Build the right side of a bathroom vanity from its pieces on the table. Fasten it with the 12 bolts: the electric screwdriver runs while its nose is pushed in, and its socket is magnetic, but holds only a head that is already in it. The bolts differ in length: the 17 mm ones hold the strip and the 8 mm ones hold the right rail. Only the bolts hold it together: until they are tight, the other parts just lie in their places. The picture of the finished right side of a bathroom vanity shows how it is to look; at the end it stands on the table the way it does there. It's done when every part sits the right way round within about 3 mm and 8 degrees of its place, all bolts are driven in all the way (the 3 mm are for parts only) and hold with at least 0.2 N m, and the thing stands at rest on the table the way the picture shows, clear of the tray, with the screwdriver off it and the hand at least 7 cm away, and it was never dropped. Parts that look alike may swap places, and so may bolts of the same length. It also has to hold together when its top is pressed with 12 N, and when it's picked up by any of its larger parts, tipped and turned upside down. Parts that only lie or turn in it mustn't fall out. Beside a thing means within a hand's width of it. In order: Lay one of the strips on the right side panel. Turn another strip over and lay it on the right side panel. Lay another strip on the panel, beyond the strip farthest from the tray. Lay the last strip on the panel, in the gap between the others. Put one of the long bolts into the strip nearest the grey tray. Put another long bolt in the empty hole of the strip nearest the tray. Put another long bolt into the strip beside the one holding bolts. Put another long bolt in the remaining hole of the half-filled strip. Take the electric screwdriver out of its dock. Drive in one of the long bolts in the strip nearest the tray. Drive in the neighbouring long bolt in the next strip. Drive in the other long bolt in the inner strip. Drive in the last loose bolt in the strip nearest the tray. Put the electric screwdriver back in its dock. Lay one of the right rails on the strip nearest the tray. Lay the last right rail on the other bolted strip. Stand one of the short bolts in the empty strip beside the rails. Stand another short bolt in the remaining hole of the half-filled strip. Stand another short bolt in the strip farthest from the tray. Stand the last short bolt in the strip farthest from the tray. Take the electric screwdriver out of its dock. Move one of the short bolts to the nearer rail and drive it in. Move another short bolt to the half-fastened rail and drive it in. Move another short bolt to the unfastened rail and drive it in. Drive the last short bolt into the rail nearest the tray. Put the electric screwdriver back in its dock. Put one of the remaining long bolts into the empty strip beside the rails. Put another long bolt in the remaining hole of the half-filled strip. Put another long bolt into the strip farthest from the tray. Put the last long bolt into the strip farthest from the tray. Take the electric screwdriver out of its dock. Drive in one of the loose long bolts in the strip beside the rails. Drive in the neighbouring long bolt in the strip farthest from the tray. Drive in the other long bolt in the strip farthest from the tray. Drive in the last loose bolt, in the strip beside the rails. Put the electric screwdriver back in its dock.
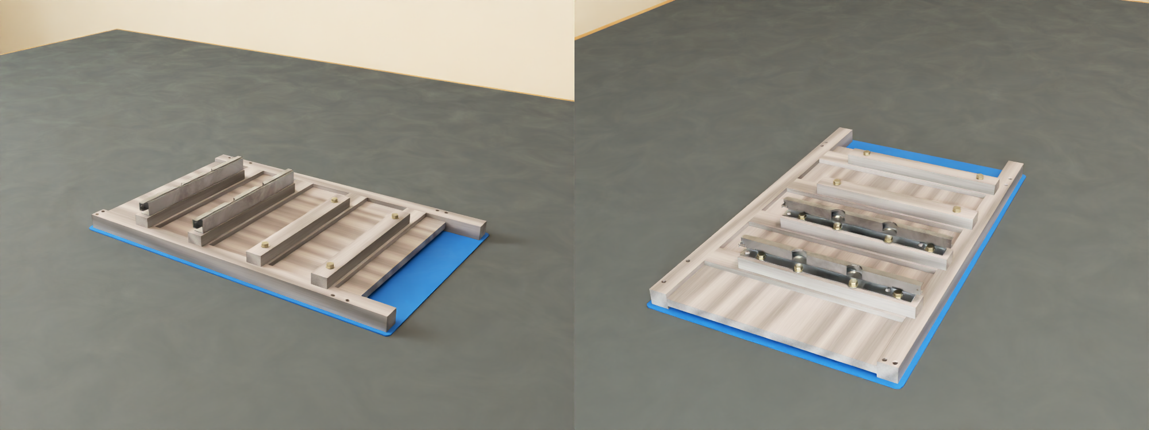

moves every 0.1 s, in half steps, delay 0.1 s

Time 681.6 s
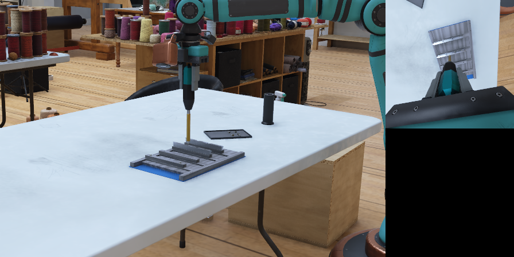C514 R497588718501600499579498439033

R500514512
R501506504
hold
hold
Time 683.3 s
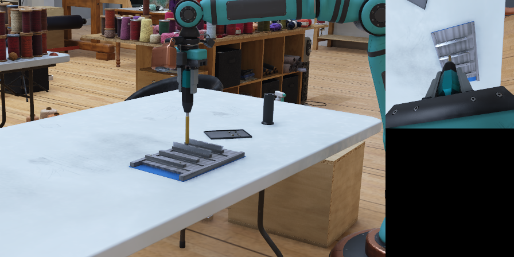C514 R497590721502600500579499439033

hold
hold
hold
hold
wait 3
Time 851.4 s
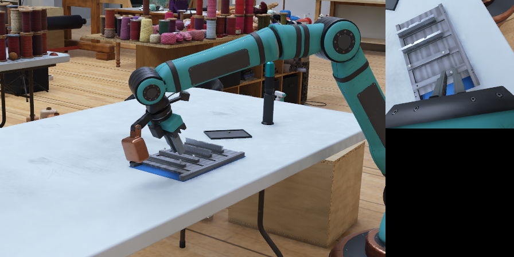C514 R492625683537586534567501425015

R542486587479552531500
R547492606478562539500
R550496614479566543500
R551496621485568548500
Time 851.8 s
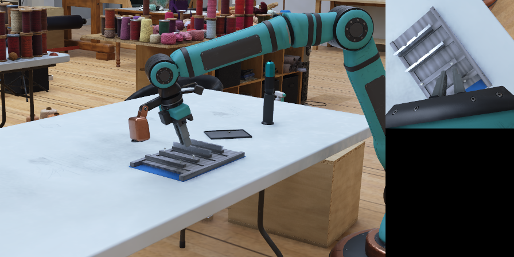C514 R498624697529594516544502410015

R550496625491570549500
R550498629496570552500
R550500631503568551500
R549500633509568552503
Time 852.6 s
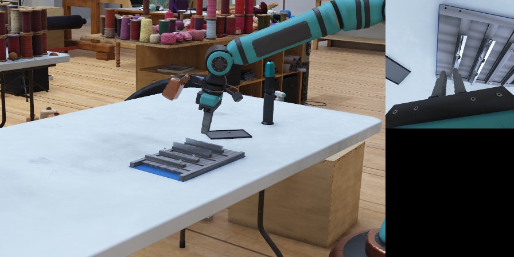C514 R512625737482598511469505405014

R552506639521568548500
R554506641524568546500
R556508642530568543500
R558510642537568538500
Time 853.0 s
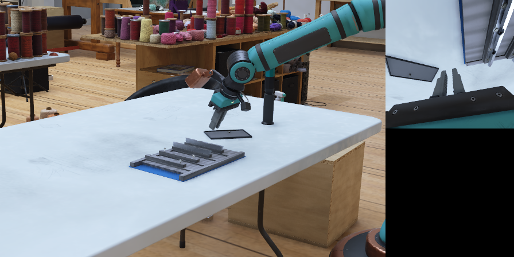C514 R520626759466589531435502424014

R560512642542568532500
R560512640544566529500
R554516627541560522500
R547524606538552518500
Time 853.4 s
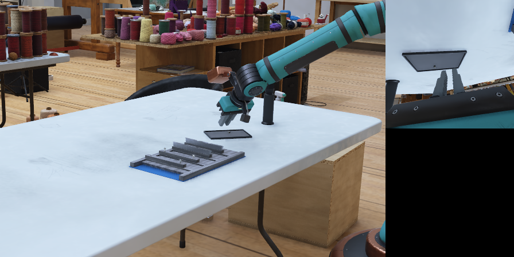C514 R529629782468573560412501453014

R532532573529536510500
R520536543519522505500
R509526522
hold
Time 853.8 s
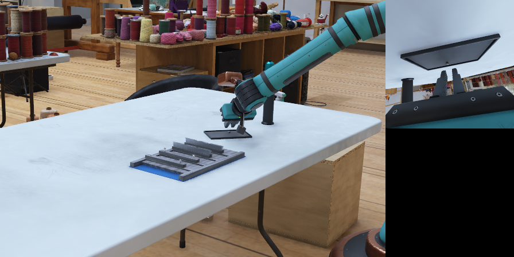C514 R533634793477562575404500471014

R502504502
hold
hold
hold
hold
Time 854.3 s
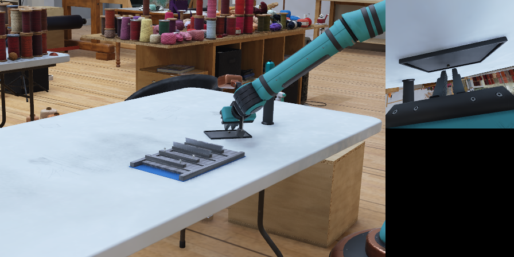C514 R534635794478560577404501472014

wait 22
R502500500
R502504498
R502508498
R503508496
R503508496
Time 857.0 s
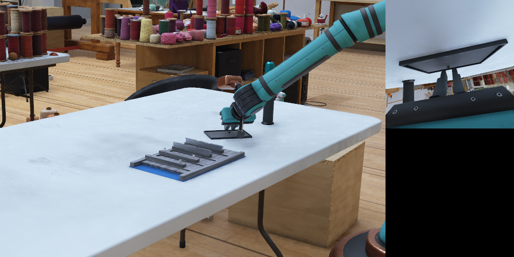C514 R534636794478560577404501472014

R503506496
R502504498
hold
hold
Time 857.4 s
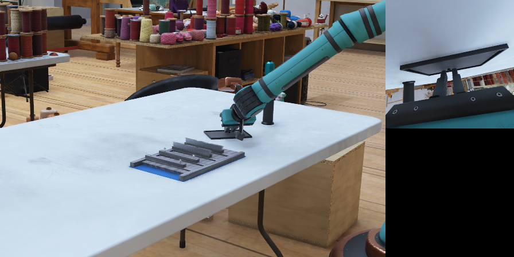C514 R534637793478560577404501472014

R502498500500500502486
hold
hold
hold
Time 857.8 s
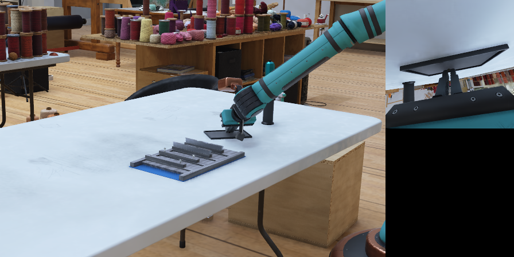C514 R534637793478560577404500472006

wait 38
R500484498498500500500
R497468495498498498500
R483454477490486497500
R465452452483472493500
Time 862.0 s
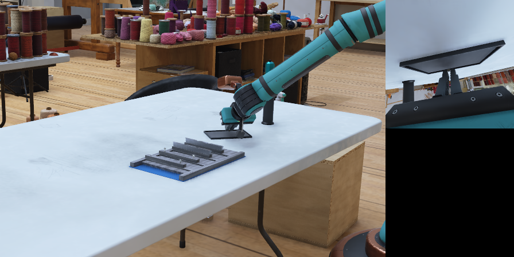C514 R533635793478561576404501472006

R445458423471454488500
R430468401464442483500
R420478387461434478500
R415480378461430476500
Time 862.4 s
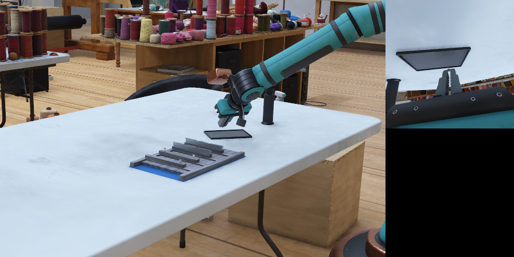C514 R525630781468574560413503450006

R413482376462428472500
R415482374464426466500
R416482372467424463500
R418482371470424459500
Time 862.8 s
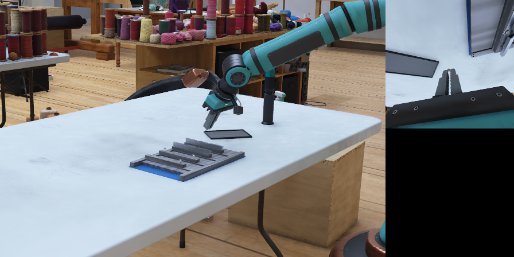C514 R512628762465589531439503421006

R422482371474424456500
R424482374479424452500
R425482378483424449500
R425482380489424448500
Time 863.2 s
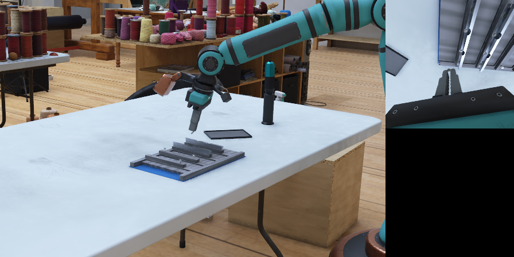C514 R500625742481598508476503403006

R426484384495426449500
R428484386502426448500
R427488390508426449500
R427492392512426449500
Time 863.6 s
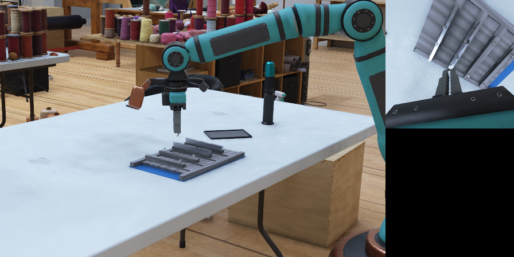C514 R488623724507600504517502401006

R427498394517426450500
R427502394521426453500
R430510401524432457500
R436520414526440463500
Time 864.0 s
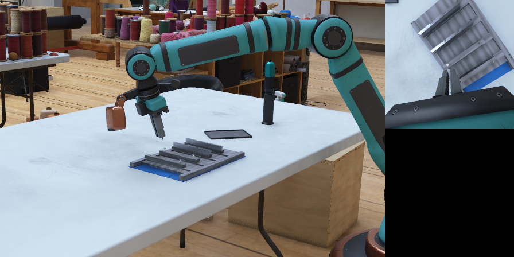C514 R476622707527594519555501416006

R451528436522454473500
R470536459514470484500
R485532480
hold
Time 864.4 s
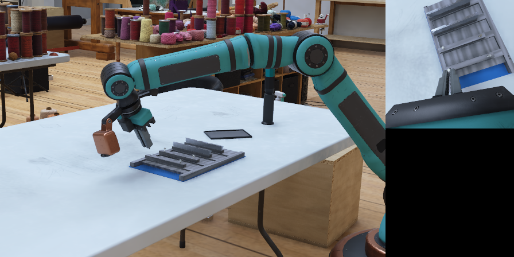C514 R469627697534587537573500432006

hold
hold
hold
R502498500
hold
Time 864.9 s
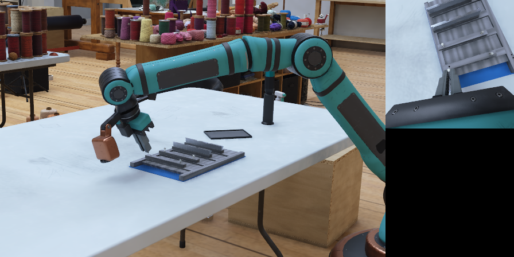C514 R468629697533586538574500433006

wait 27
R506498503
R507500505
R509502507
R509504509
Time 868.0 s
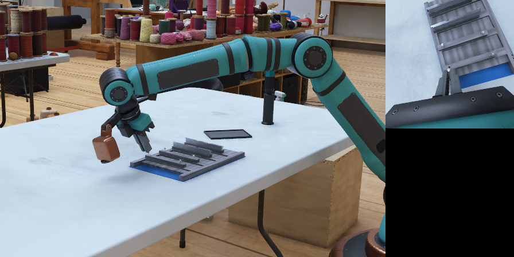C514 R469629697533586538574500433006

R509504509
R509506509
R507504507
R505504505
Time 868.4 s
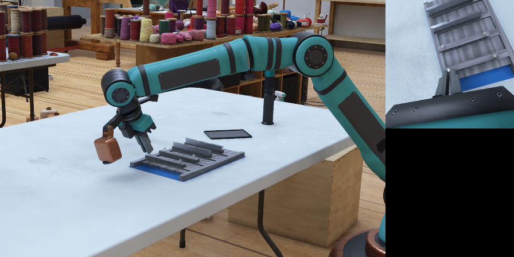C514 R470631698533586538574500433006

R504502503
hold
R504500501
hold
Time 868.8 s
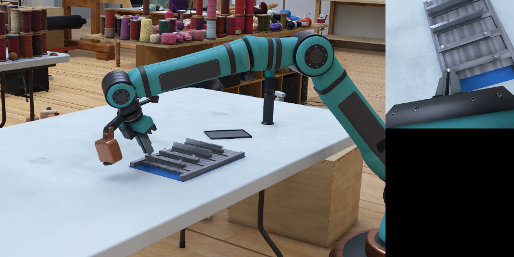C514 R470631699533586538574500433006

R502500500
R502500500
R502502500
R502504500
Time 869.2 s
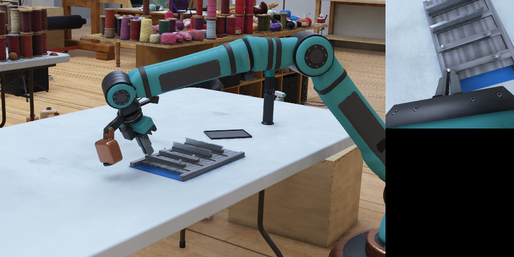C514 R470632699533586538574500433006

R502504500
R502504500
R502502500
hold
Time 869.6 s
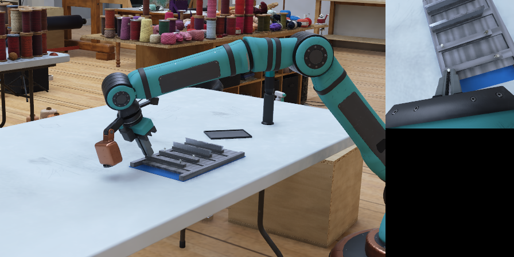C514 R470633699533586538574500433006

hold
hold
hold
hold
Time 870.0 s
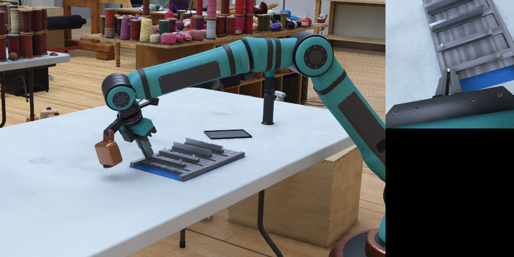C514 R470633699533586538574500433006

hold
hold
hold
hold
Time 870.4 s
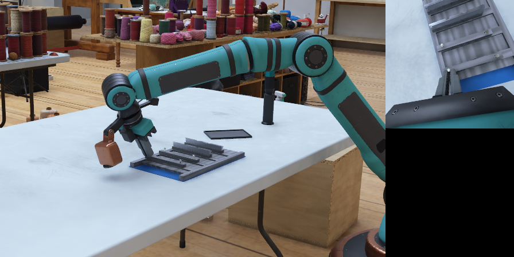C514 R470633699533586538574500433006

R502496500500500500514
R502496500500500500504
hold
hold
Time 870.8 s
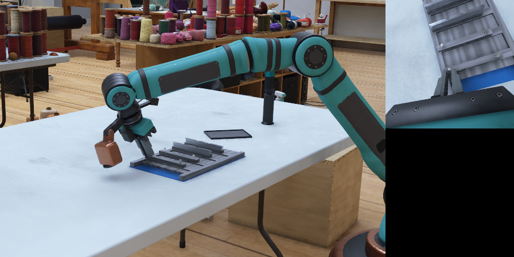C514 R470633699533586538574500433010

hold
hold
R502494500
R502486500500500500505
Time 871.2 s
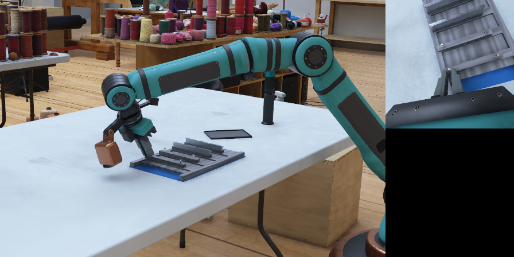C514 R470633699534586538574500433010

R502476500500500500504
R504468501
R504466501
R502470500
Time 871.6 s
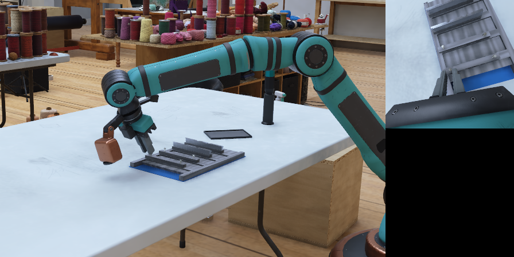C514 R470630699534586538574500433014

R502478500
hold
R502492500500500500504
hold
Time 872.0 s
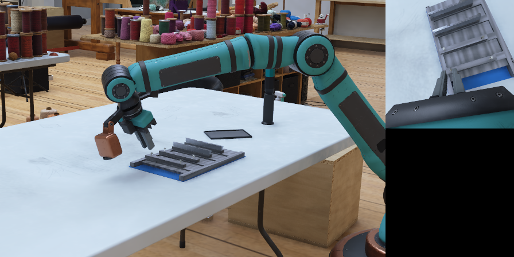C514 R470627699534586538574500433017

R502496500500500500497
hold
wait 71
R504494503
R505480505
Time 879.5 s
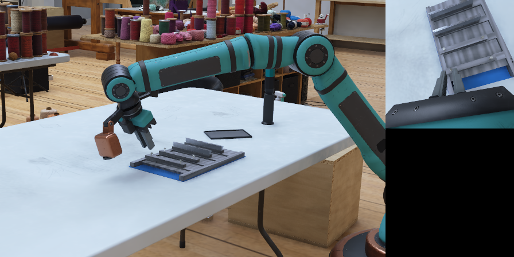C514 R470627699534586538574500433015

R512464514500500502506
R528454532497498504500
R544452555495496505500
R561454578493496505500
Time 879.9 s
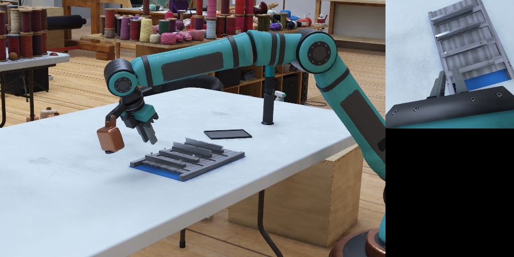C514 R472623701533587537575500433021

R573456594493494507500
R578458602491496507500
R584458605491494509505
R584458605491494507500
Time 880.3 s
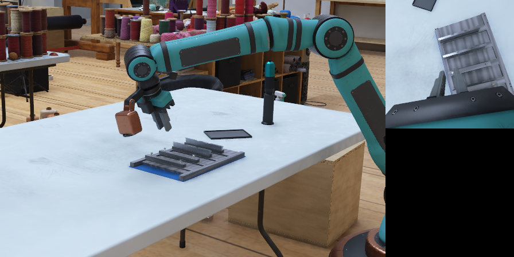C514 R482617716529589534576500435021

R586458604491494507505
R584460603491494507500
R584462603491496507503
R584460603491496509500
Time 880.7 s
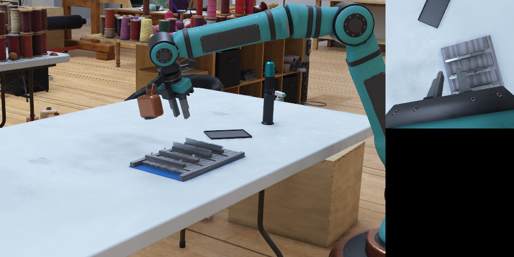C514 R495611732525592530579499438033

R586460606491496509503
R586458606491494507500
R586458606491494507503
R584460605493494507500
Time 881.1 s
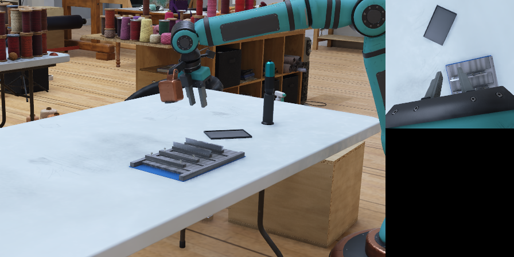C514 R507605749520595526580499440039

R584460605493494507503
R584460603491494507500
R584460603491494507503
R584460603491496507500
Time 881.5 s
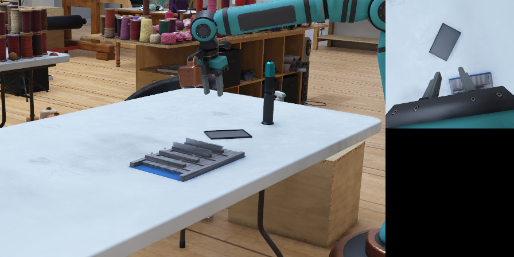C514 R520599765516596521582499443045

R584460603491496507503
R584458603491496507500
R586458604491494507503
R586458604491494505500
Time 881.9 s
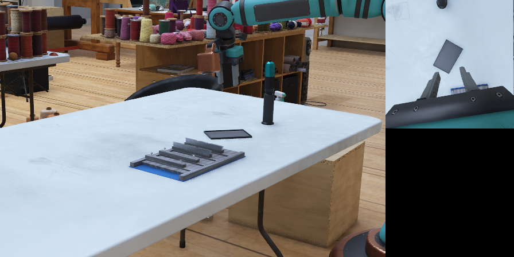C514 R532593781512598516583499445051

R586458604491494505503
R584460603491496505500
R582460603491496507500
R582460603491494507500
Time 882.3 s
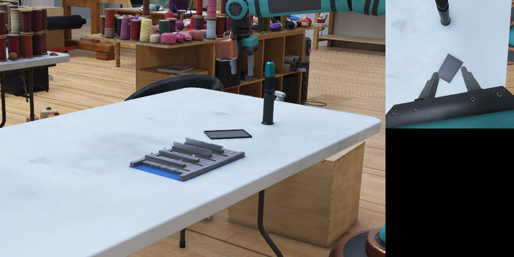C514 R545587797508599511585499448054

R582460603491494505506
R584460605491494505500
R584460603491496505500
R582460601491496505500
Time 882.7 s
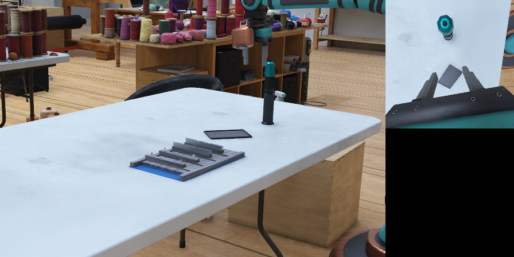C514 R557582814504600505587499451060

R577464594493496505504
R567470581493496503500
R555474565495496503500
R540480546
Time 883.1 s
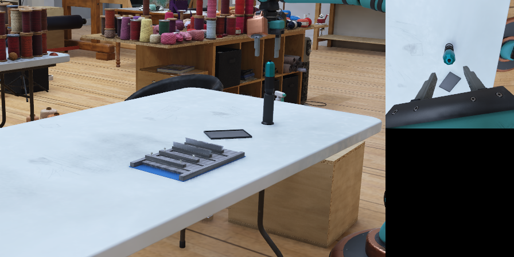C514 R569576828501600500588499453064

R528486530
R516490516
hold
hold
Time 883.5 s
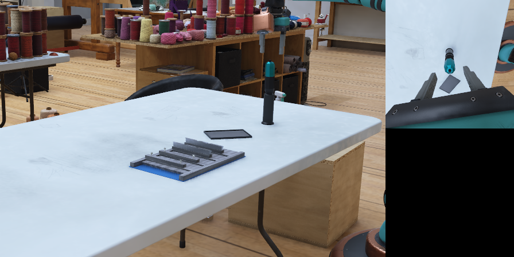C514 R573574834500600499588499453064

hold
R502498498498500500500
hold
hold
hold
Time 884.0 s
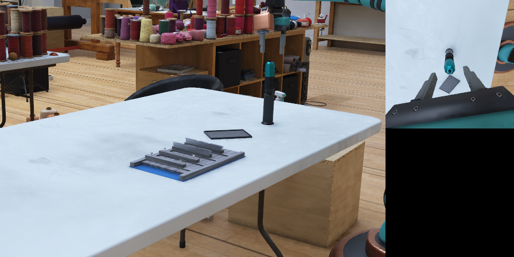C514 R573574834501600499588499453064

hold
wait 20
R501498496502500500503
R499504496502502498500
R497512493504504499490
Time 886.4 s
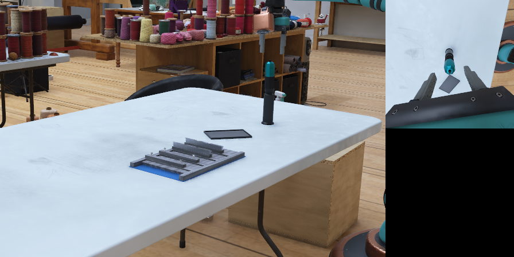C514 R573574834501600499588499453067

R495528491507506497500
R494544489509508495497
R495558491509508495500
R497568493507506495497
